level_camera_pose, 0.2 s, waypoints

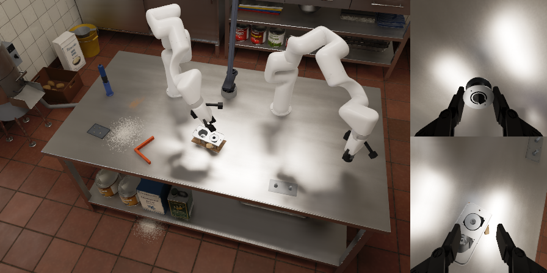R -19 1232 1147, 46 88 -11, 0 -12 -99, 60. L 645 1291 976, -2 100 0, -76 -2 -65, 48. Camera 2156, -3 76 65, 100 4 0
R495808537546588489500488401060 L661823494498600500424498435048

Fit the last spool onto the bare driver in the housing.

R493800536567572483485490402060 L649818496494600502429497429030
